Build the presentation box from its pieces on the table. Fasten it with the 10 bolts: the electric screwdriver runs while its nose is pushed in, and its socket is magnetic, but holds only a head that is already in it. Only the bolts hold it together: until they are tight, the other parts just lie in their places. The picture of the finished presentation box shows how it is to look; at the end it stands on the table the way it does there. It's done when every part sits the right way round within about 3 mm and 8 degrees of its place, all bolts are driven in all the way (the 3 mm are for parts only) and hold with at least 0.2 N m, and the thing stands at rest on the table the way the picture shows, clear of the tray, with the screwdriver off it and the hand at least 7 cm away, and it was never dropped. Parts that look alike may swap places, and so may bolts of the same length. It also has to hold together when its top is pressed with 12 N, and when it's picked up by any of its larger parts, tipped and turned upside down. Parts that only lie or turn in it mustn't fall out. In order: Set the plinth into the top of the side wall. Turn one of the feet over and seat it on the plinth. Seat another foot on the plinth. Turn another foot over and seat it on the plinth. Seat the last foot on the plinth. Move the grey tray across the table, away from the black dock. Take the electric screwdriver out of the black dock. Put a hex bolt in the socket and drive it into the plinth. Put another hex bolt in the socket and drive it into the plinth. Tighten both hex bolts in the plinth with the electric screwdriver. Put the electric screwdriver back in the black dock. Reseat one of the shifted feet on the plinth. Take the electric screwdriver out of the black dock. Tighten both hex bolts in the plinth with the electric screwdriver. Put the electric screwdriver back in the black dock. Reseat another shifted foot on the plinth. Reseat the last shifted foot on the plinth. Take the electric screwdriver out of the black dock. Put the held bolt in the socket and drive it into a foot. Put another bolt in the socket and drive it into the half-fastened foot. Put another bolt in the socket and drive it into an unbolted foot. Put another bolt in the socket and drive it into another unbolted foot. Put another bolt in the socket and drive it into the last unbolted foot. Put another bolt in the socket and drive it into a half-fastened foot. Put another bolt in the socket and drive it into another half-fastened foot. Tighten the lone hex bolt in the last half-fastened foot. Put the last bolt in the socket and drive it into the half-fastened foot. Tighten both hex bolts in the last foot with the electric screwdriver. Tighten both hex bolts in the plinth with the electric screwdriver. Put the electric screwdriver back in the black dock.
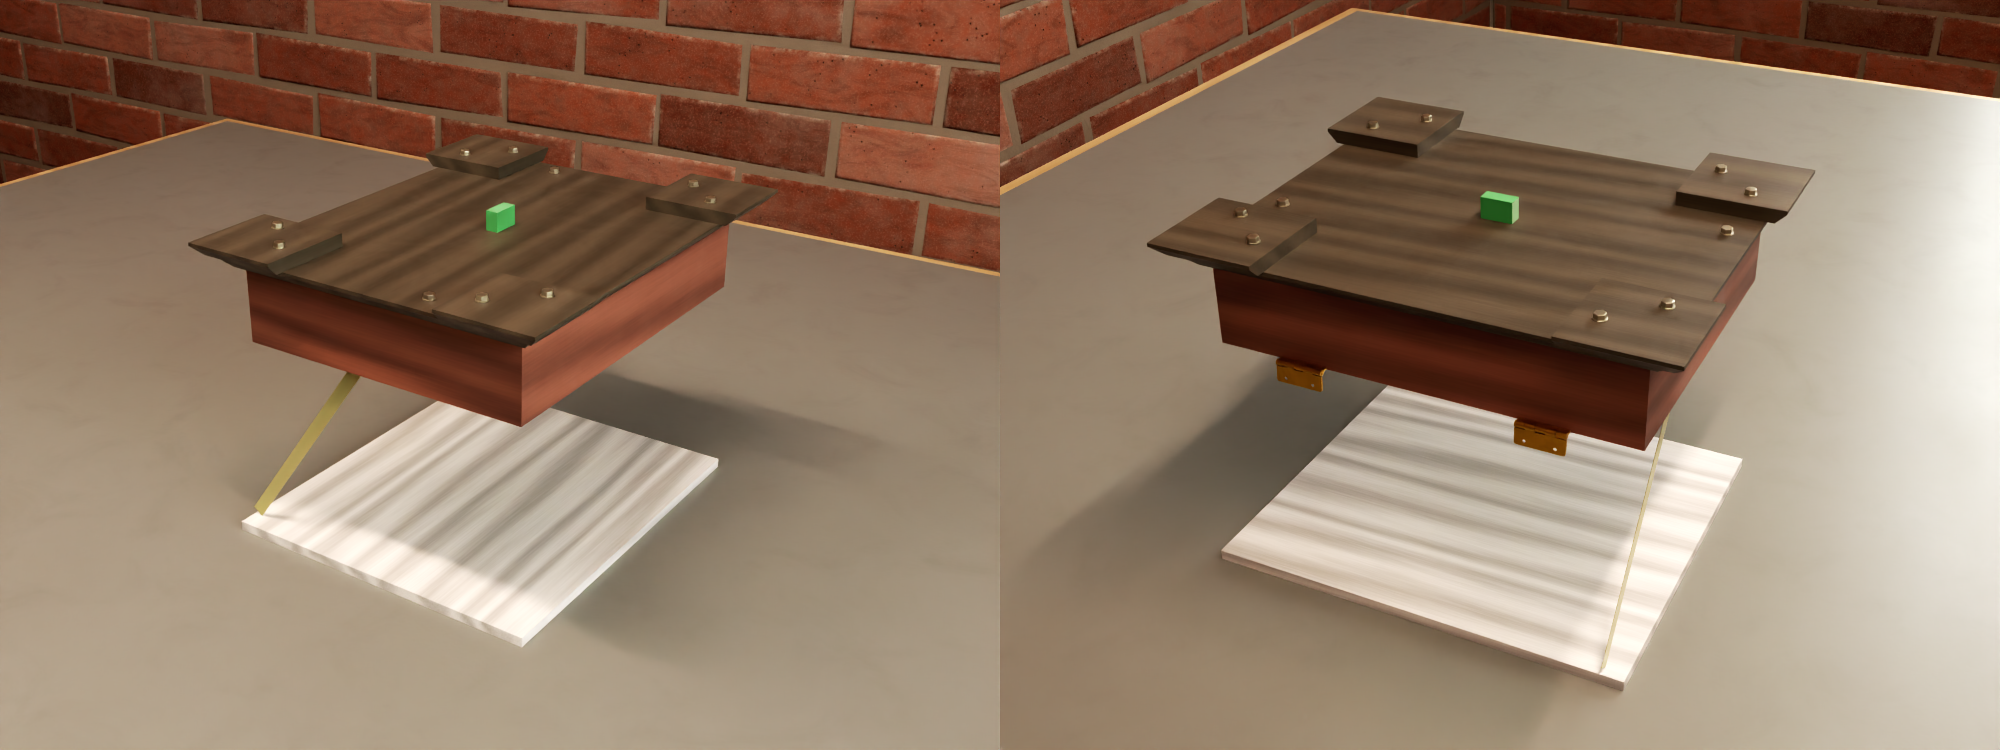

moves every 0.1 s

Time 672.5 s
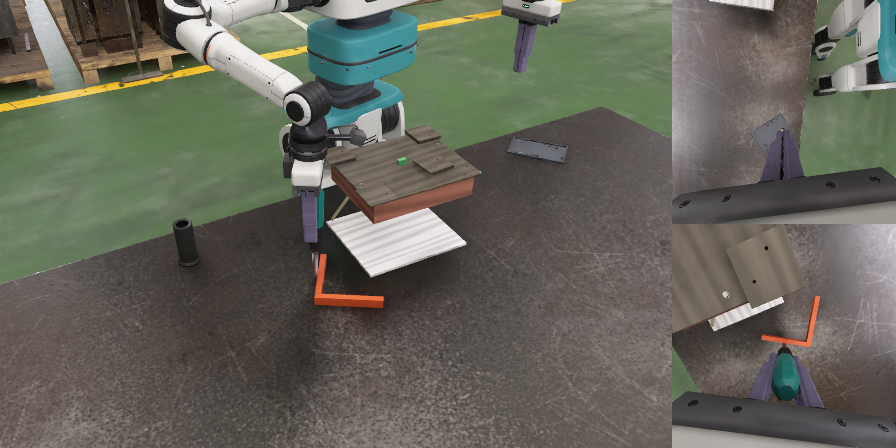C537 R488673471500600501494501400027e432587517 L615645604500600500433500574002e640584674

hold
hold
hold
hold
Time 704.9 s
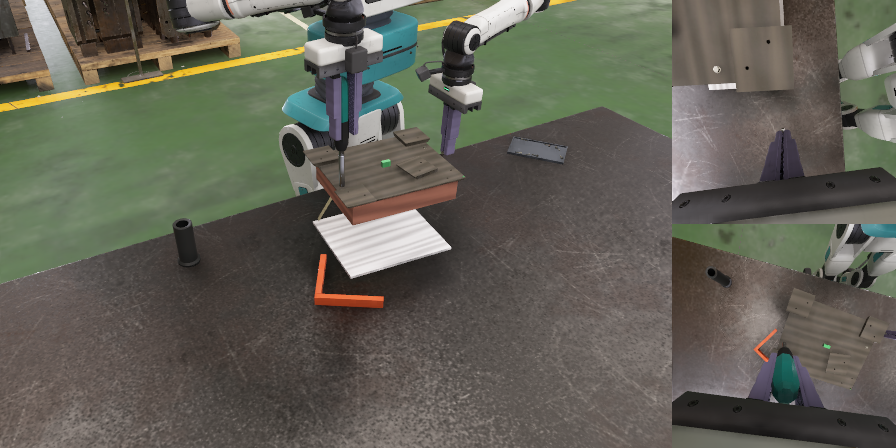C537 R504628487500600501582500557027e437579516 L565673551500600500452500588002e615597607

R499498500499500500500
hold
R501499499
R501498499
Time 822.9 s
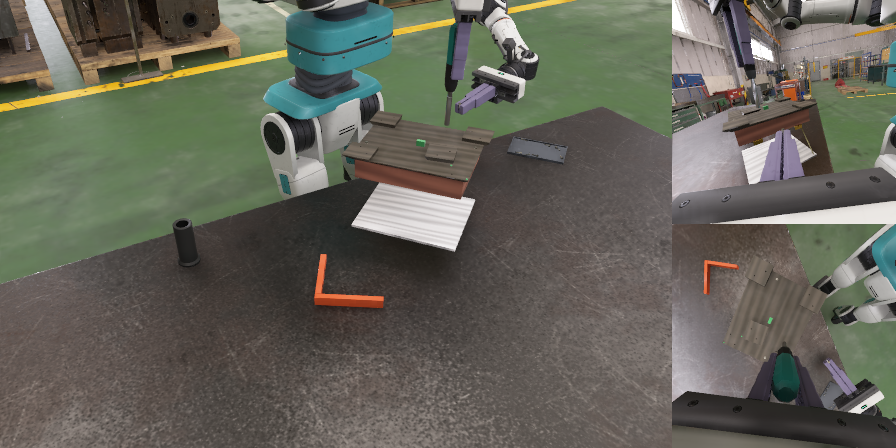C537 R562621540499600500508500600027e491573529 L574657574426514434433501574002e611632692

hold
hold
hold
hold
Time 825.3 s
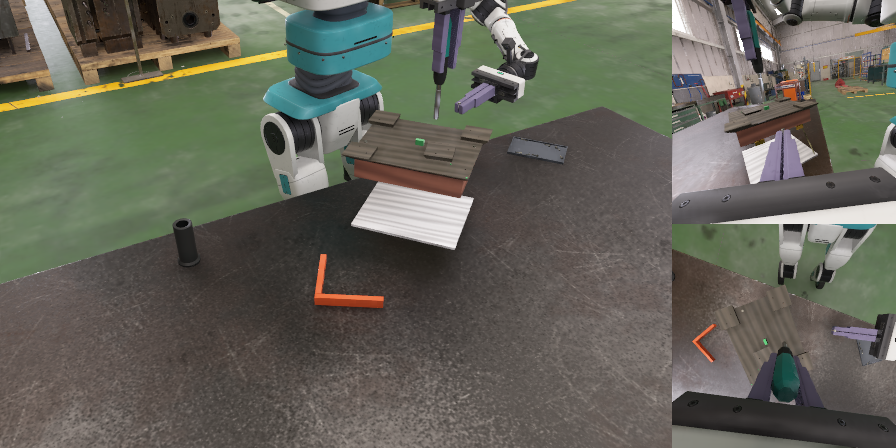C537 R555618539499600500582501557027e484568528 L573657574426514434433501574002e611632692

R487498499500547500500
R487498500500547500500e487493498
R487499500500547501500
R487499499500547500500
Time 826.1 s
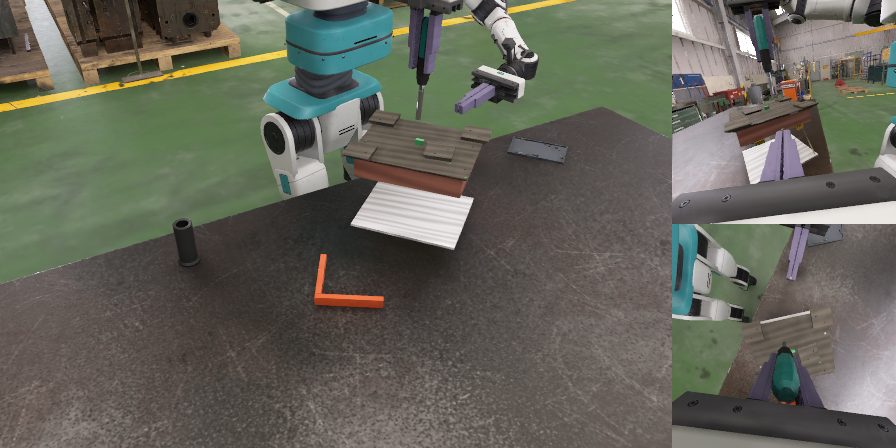C537 R543618538499600500567501426027e471563526 L573657574426514434433501574002e611632692

R486499500500547500500
R485499500500547500500
R486499499500547500500
R487499499500547500500e486492502
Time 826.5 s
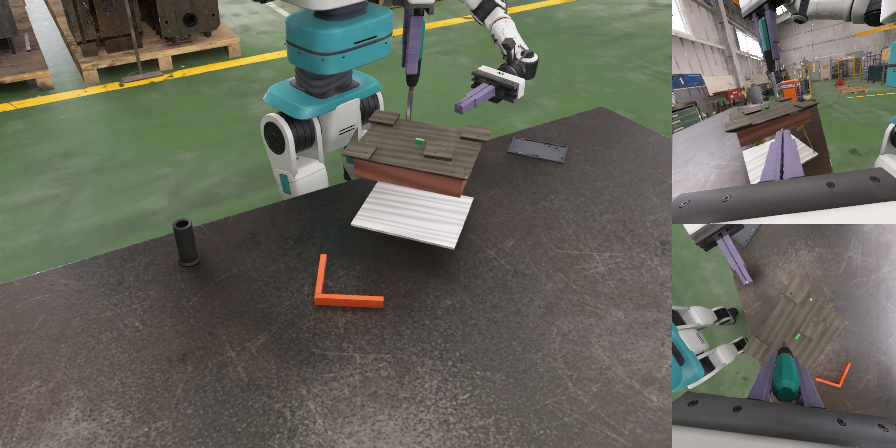C537 R537618538500600501501501400027e464562526 L573657574426514434433501574002e611632692

R487498499500547501500
R487498499500547501500
R487499498499547500500
R487499498499547500500
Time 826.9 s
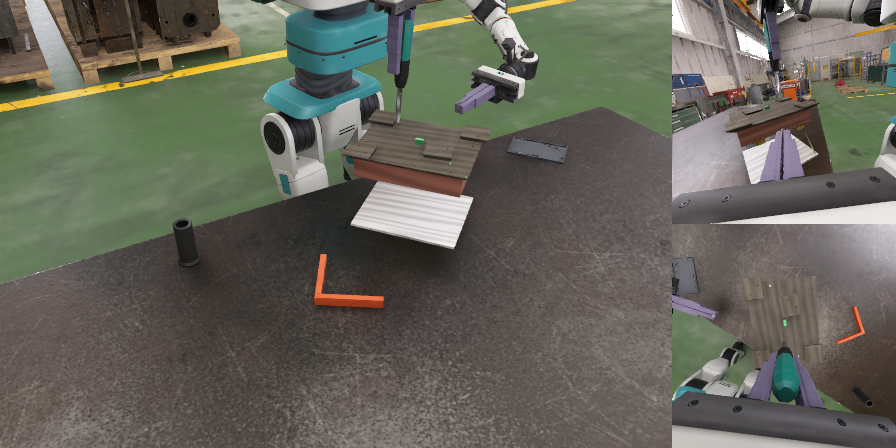C537 R531618537500600500435500424027e458559527 L573657574426514434433501574002e611632692

R487499500500547500500e486494503
R487499500500547500500
R488499499500547500500
R487500499500548500500
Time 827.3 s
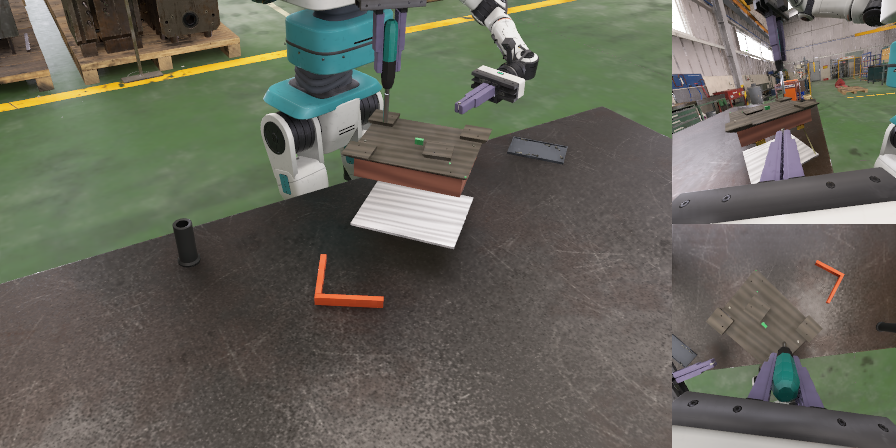C537 R525618537500600500401500487027e452557528 L573657574426514434433501574002e611632692

R487500500500547501500e486494504
R488503500500542501500
R490508500500536500500
R492513499500526500500
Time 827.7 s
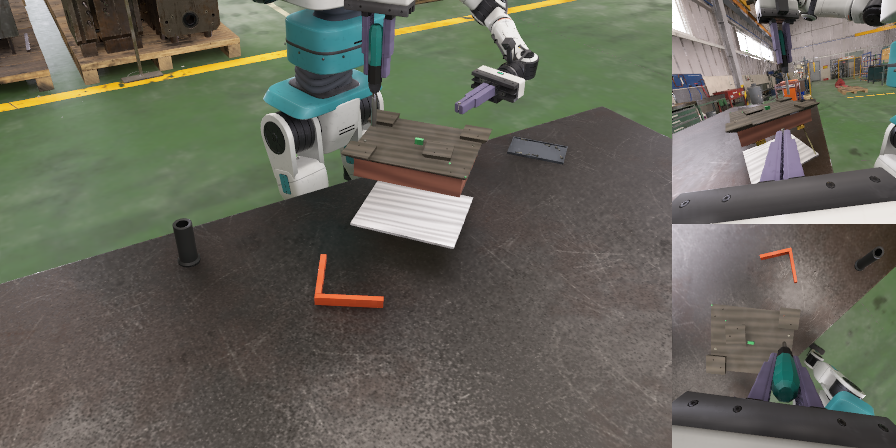C537 R520621537500600500411500545027e446556529 L573657574426514434433501574002e611632692

R495514499500516500500
R499512501
R500508501
R500504500499500500500
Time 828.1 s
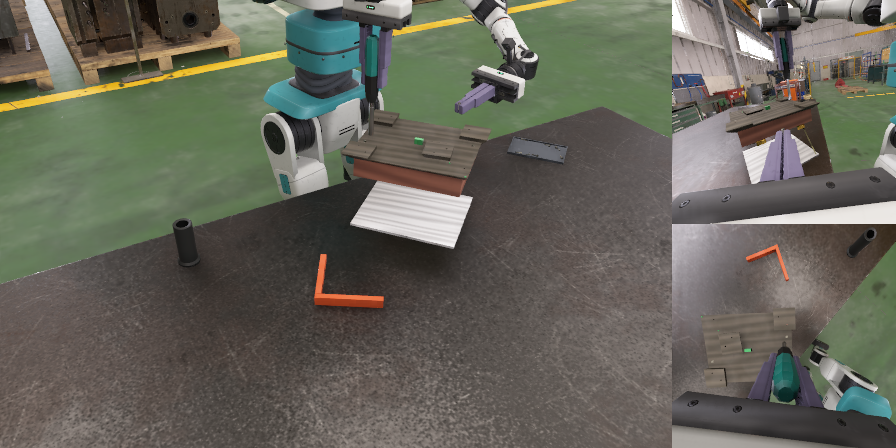C537 R519626538500600500415500553027e445558529 L573657574426514434433501574002e611632692

R500501500
hold
hold
hold
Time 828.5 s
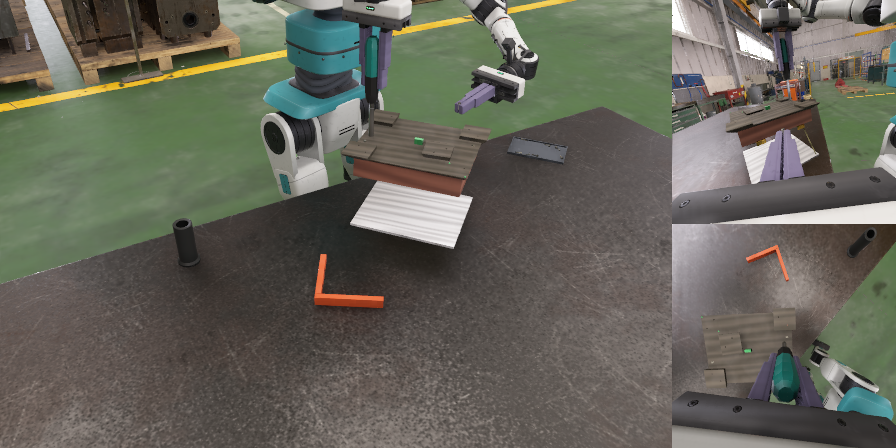C537 R520626538500600500416501553027e445558529 L573657574426514434433501574002e611632692

hold
hold
hold
hold
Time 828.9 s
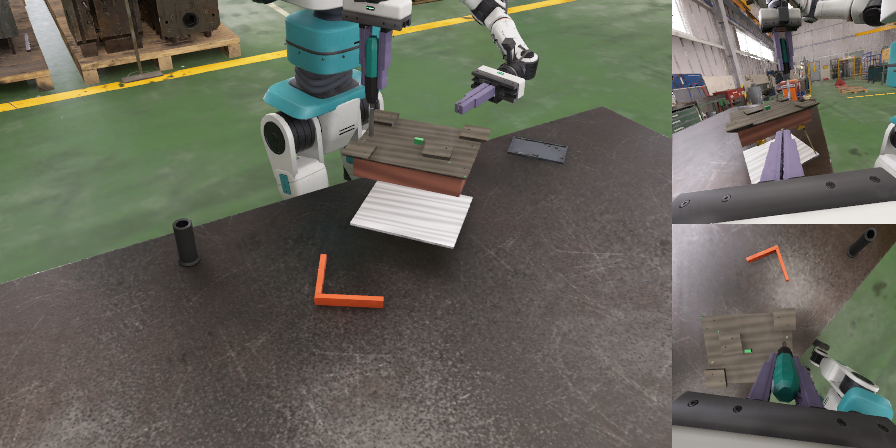C537 R520626538500600500415501553027e445558529 L573657574426514434433501574002e611632692

hold
hold
hold
hold
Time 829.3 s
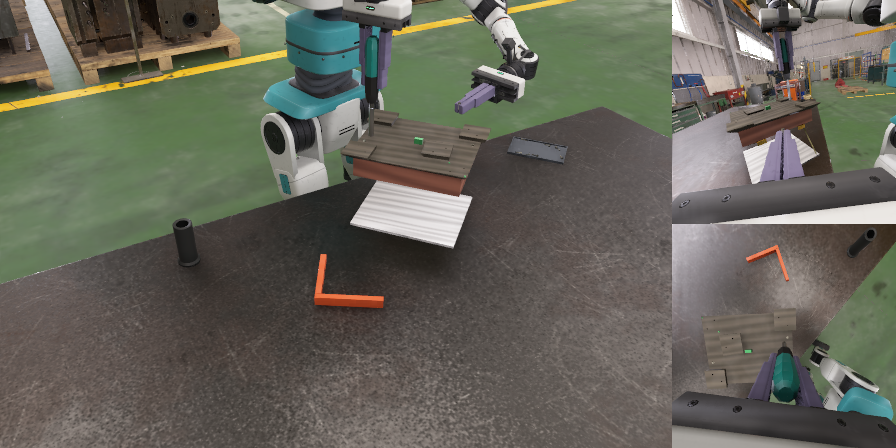C537 R520626538500600500415501553027e445558529 L573657574426514434433501574002e611632692

hold
hold
hold
hold
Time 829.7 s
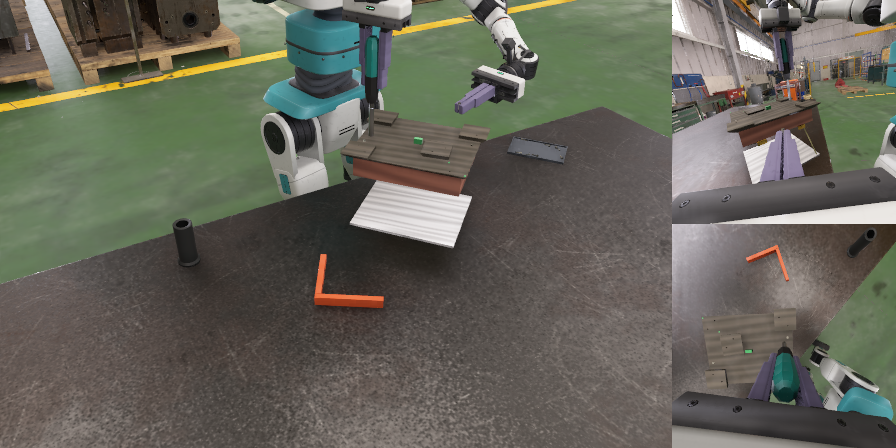C537 R520626538500600500415501553027e445558529 L573657574426514434433501574002e611632692

hold
hold
hold
hold
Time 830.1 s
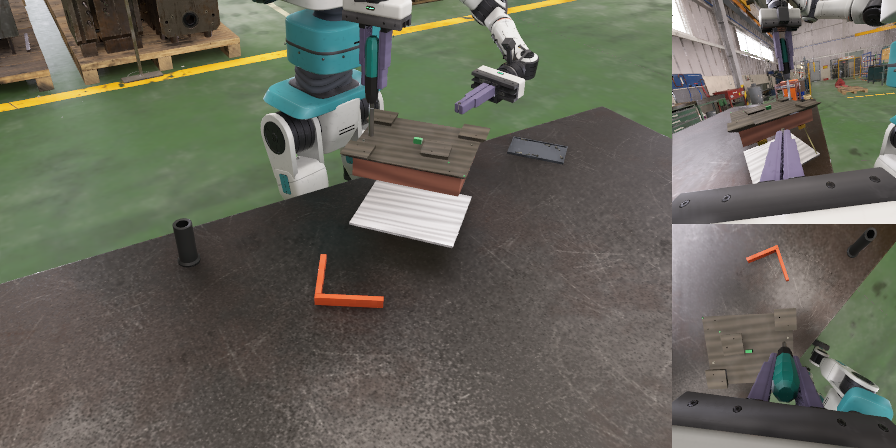C537 R520626538500600500415501553027e445558529 L573657574426514434433501574002e611632692

hold
hold
hold
hold
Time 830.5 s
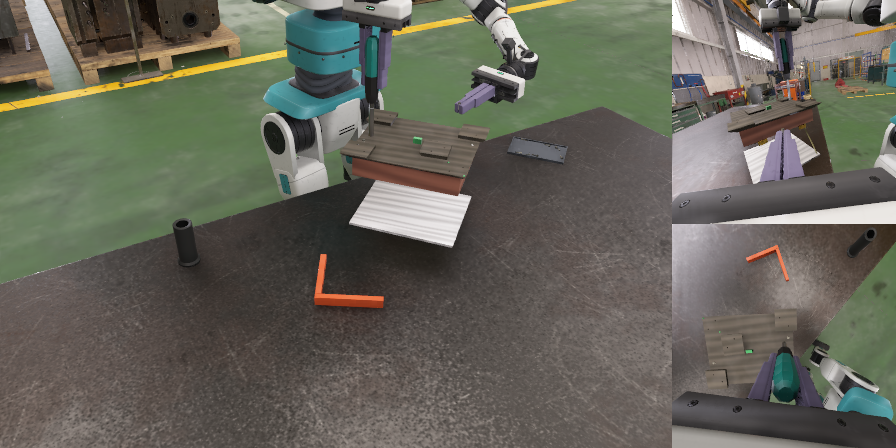C537 R520626538500600500415501553027e445558529 L573657574426514434433501574002e611632692

R500500500
R499501500
R498501499
R497500499
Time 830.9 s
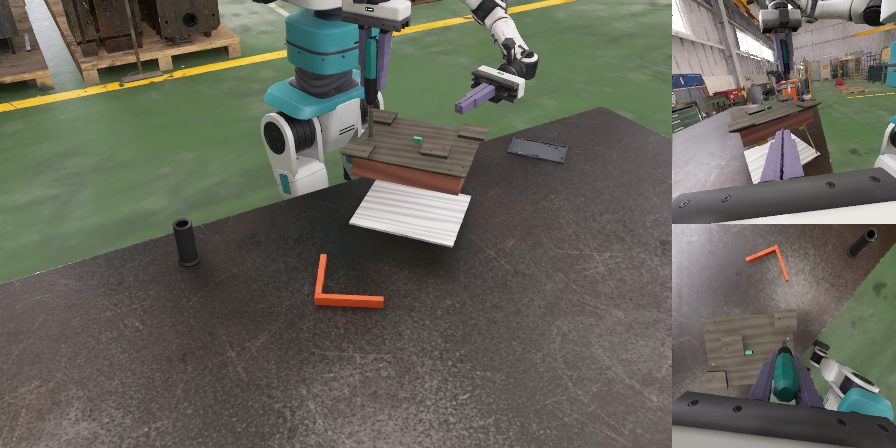C537 R519627537501600500415501553027e444559529 L573657574426514434433501574002e611632692

R496500499
R496499499
R498499500
hold
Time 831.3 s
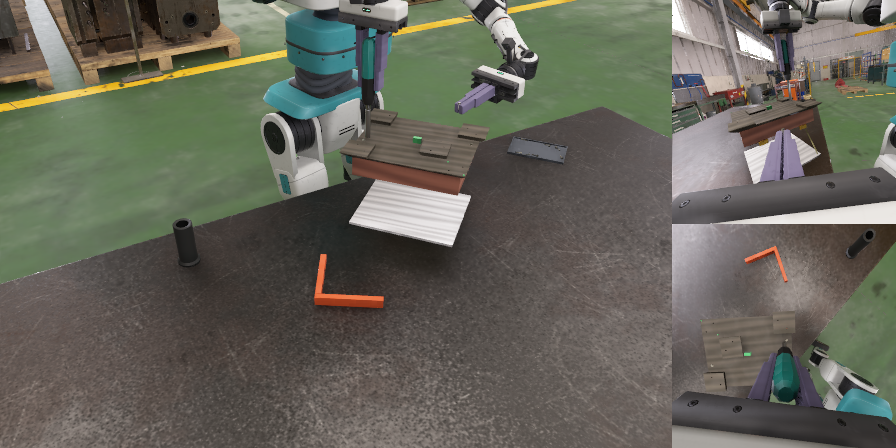C537 R518627537500600500416501553027e443559529 L573657574426514434433501574002e611632692

hold
hold
hold
hold
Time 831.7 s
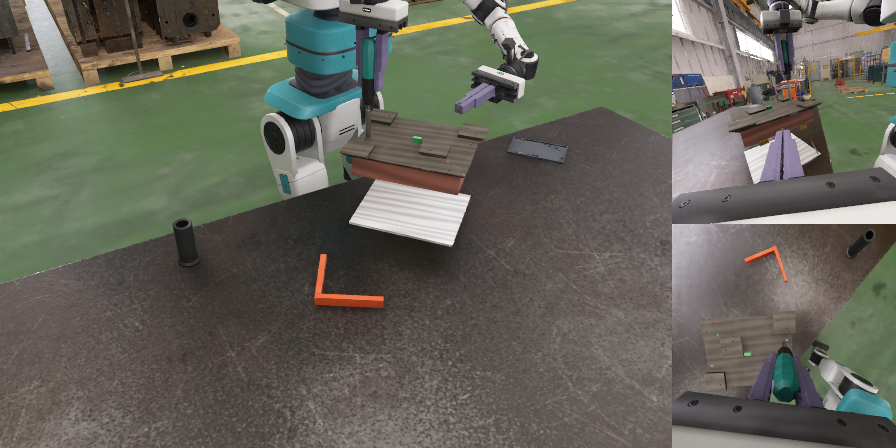C537 R518627537500600500415501553027e443559529 L573657574426514434433501574002e611632692

R497500499
R493501497
R493501497
R496501498
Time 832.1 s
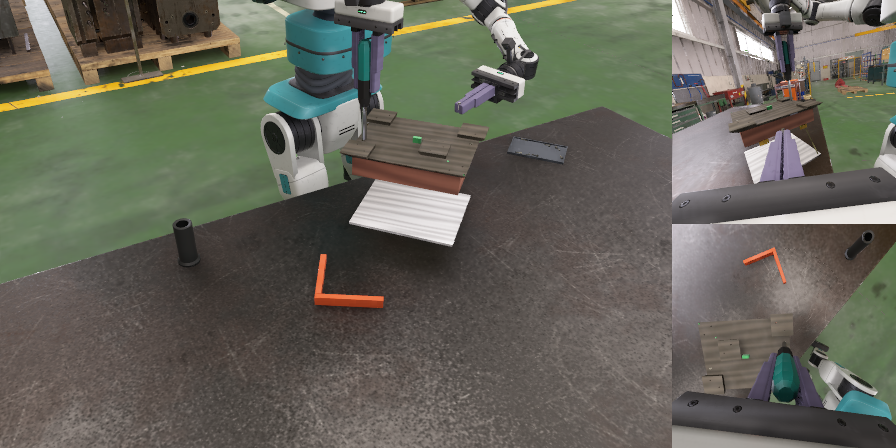C537 R516627536501600500416501553027e441560529 L573657574426514434433501574002e611632692

R499503500
R500505500
R500504500
R500503500
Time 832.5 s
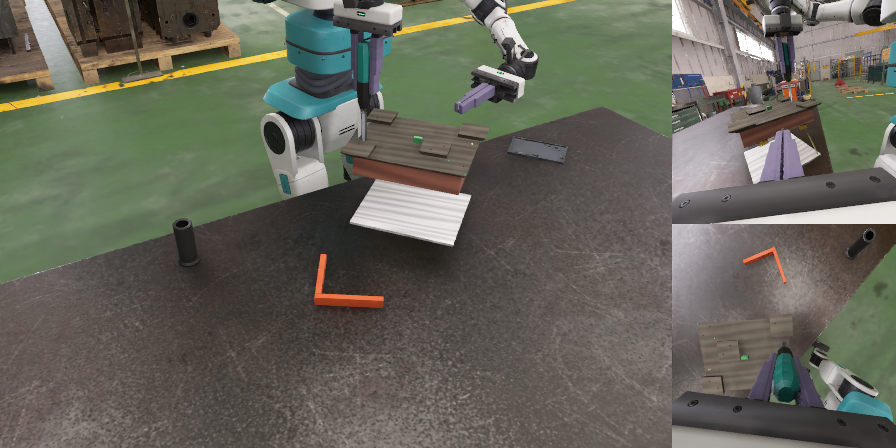C537 R516629536501600500415501553027e440561529 L573657575427514434433501574002e611632692

hold
hold
hold
R499502500
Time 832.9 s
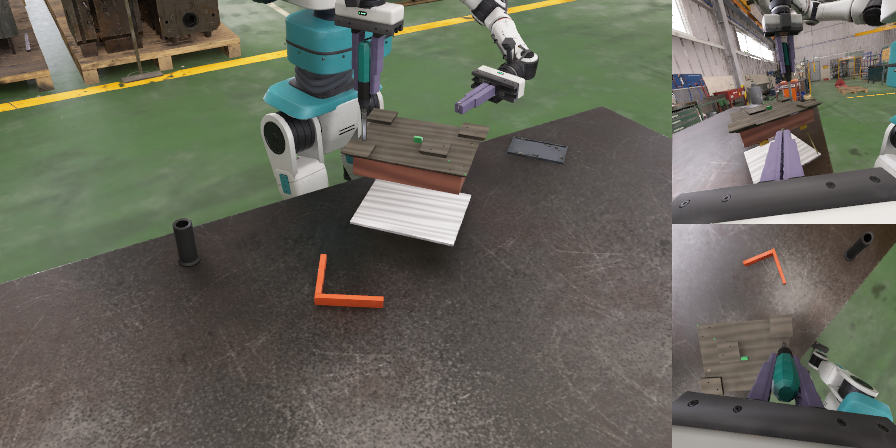C537 R516629536501600499415501553027e441561529 L574657575427514434433501574002e611632692

hold
R499502499
R500502500500500501500
R501502501
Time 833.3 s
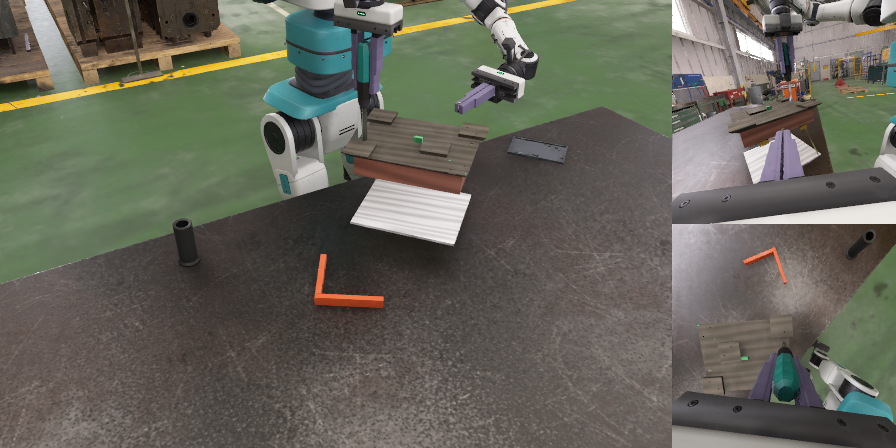C537 R516628536501600499416501554027e440561529 L573657575426514434433501574002e611632692

R500503502
R498502502500500501490
R497500501500500501490
R498500499501500501473
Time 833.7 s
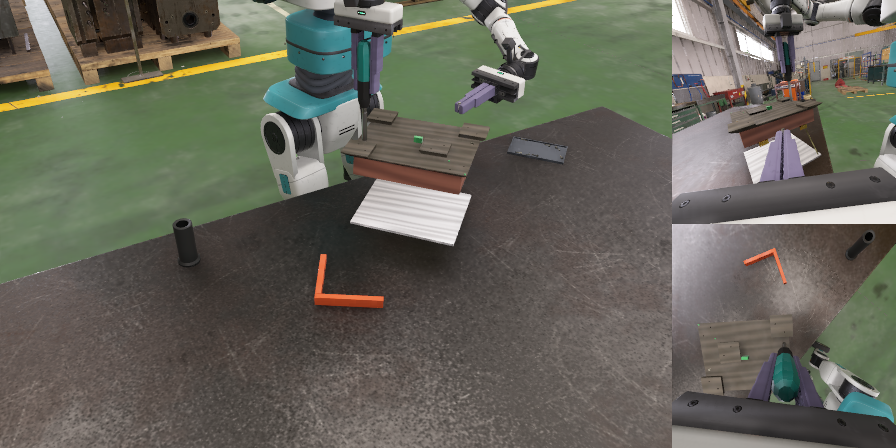C537 R516628536501600499416502554027e440561529 L573657575426514434433501574002e611632692

R499500499
hold
hold
hold
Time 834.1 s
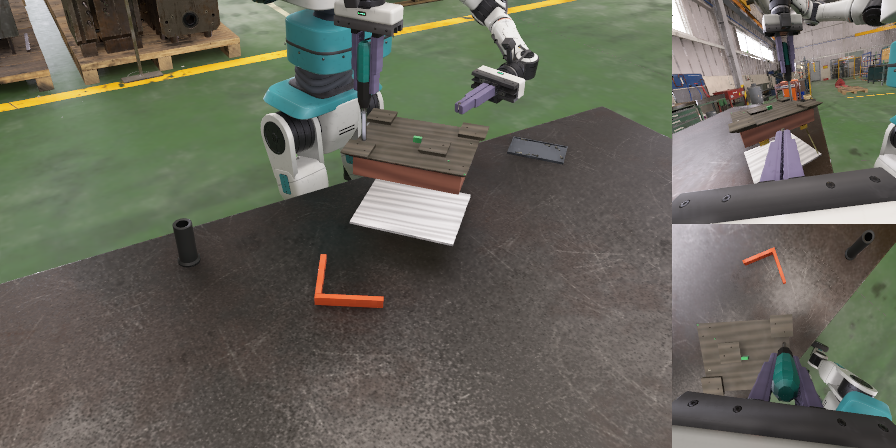C537 R515628536501600500416501554027e441561529 L573657574426514434433501574002e611632692

hold
hold
hold
hold
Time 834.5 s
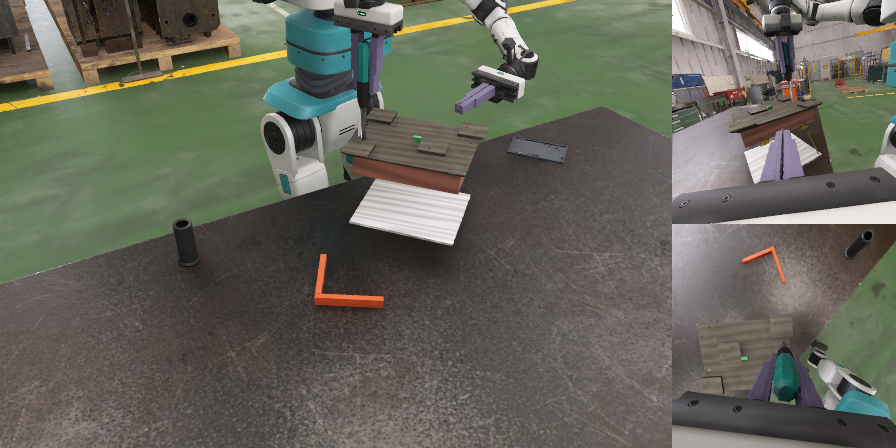C537 R515628536501600500415500553027e441561529 L573657574426514434433501574002e611632692

R500500500
hold
hold
hold
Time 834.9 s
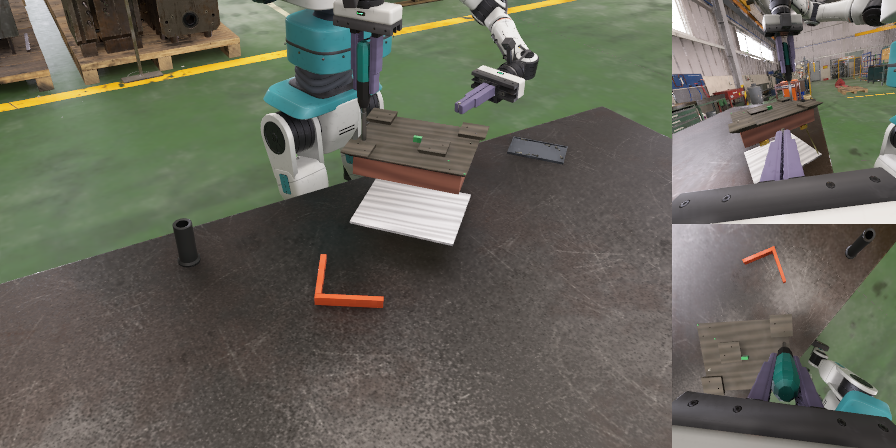C537 R515628536501600500415501553027e440561529 L573657575426514434433501574002e611632692

hold
hold
hold
hold
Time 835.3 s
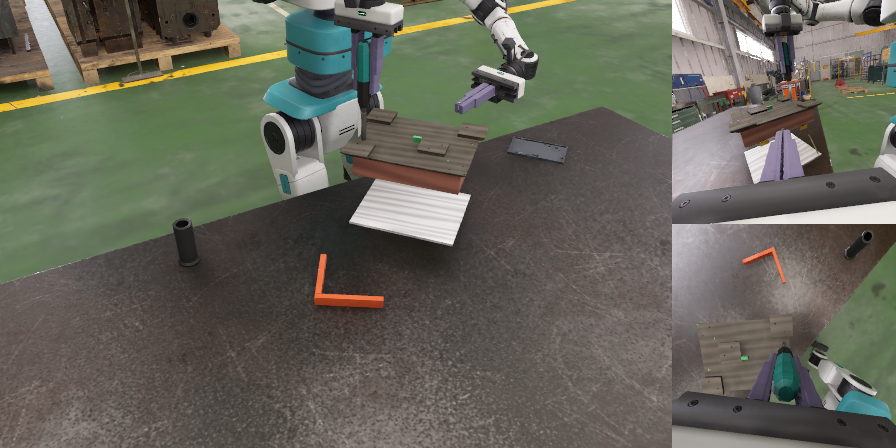C537 R515628536500600500415500553027e441561529 L573657574426514434433501574002e611632692

hold
hold
hold
hold
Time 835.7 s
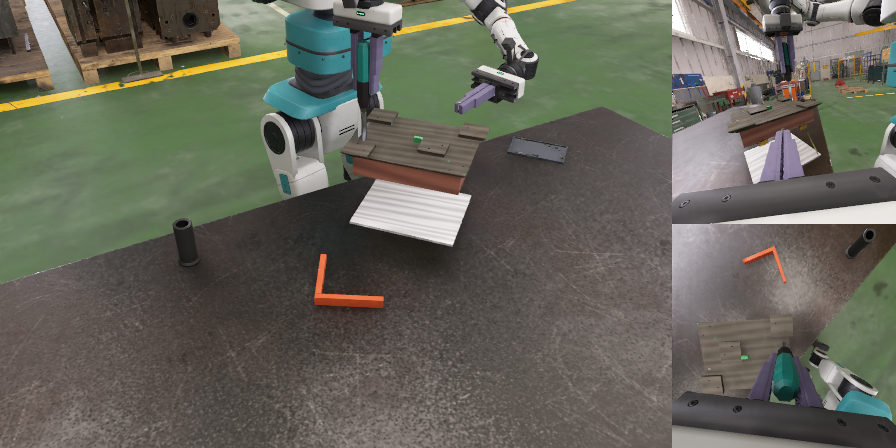C537 R515628536501600500416501554027e440561529 L573657574426514434433501574002e611632692

hold
R500502500
R499505501
R499506501
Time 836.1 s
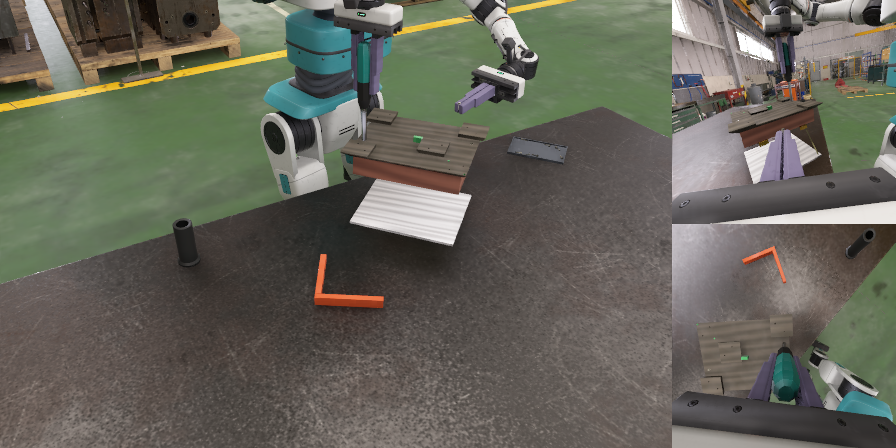C537 R516629536501600499416501554027e440561528 L573657575426514434433501574002e611632692

hold
R499504500501501501500
hold
R498502500
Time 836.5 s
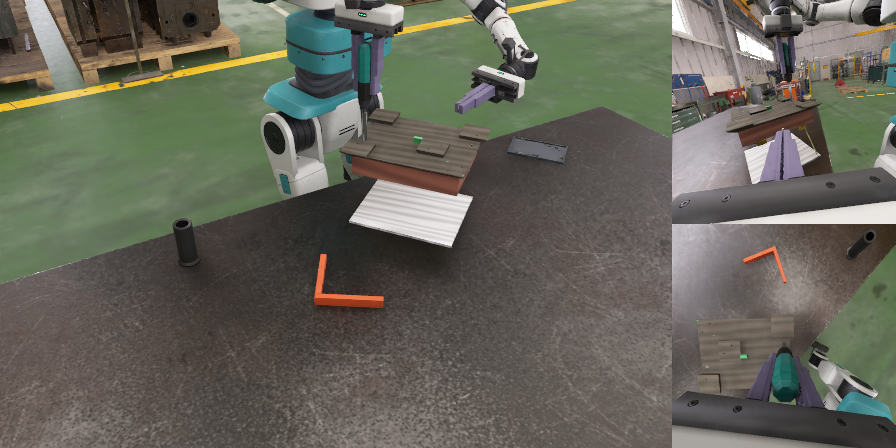C537 R516629537501600499415501553028e441561528 L573657575426514434433501574002e611632692

R498500500
R499499500
R499499500
R499499500
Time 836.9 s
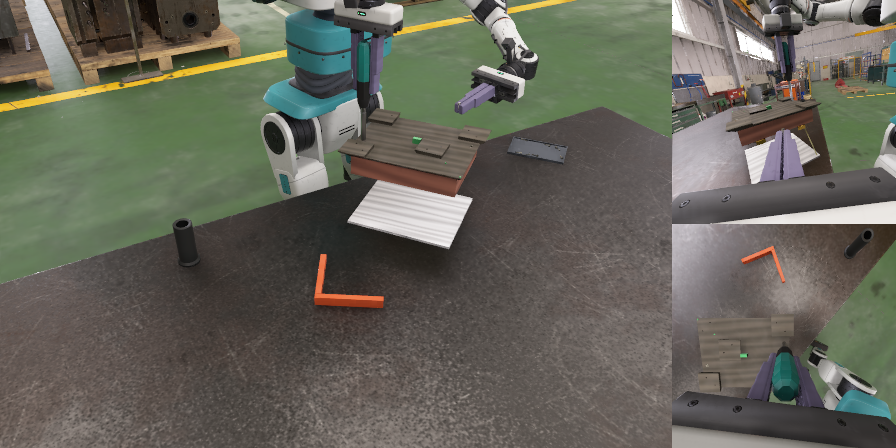C537 R515628536500600500416500554028e441561528 L573657574426514434433501574002e611632692

hold
hold
hold
hold
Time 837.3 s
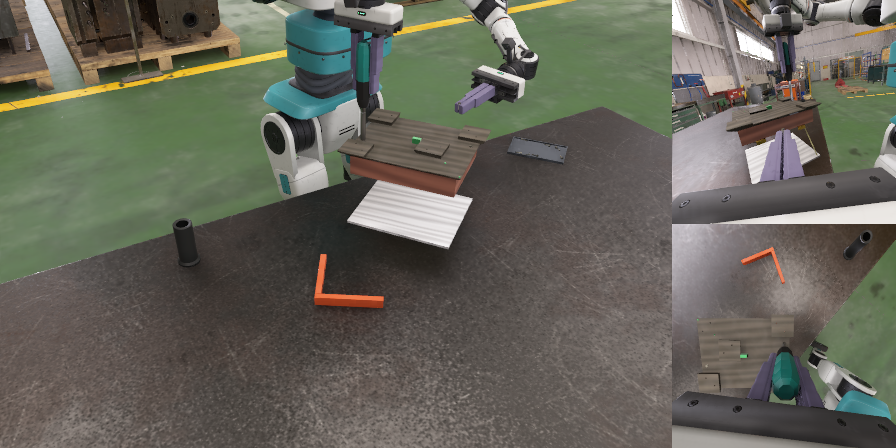C537 R515628536500600500416500554028e441561528 L573657574426514434433501574002e611632692

hold
R501499500
hold
hold
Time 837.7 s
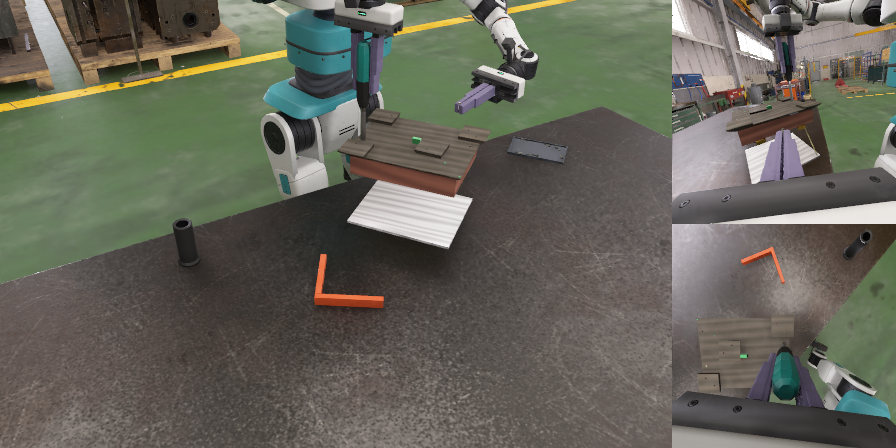C537 R515628536500600500416500554028e441561528 L573657574426514434433501574002e611632692

hold
hold
hold
hold
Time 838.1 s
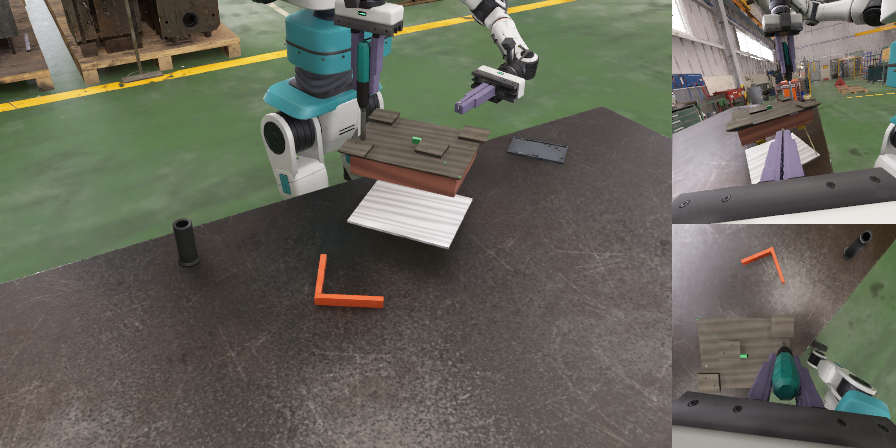C537 R515628536500600500416500554028e441561528 L573657574426514434433501574002e611632692

hold
R500500500
R499503500
R498506500
